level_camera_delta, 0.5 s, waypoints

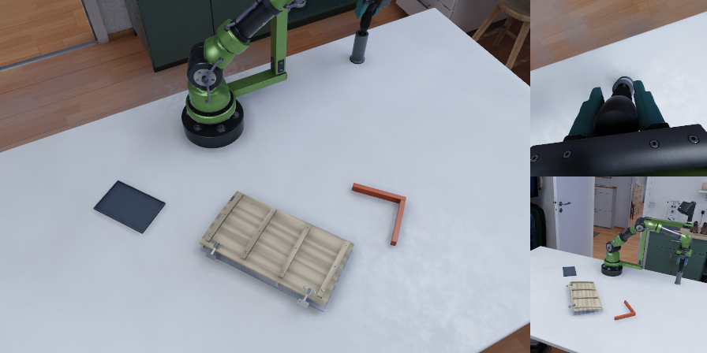R 286 792 1160, -14 93 35, 94 2 33, 39. Camera 967, 0 81 59, 100 0 0

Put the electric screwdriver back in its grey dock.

R497524507493500497461
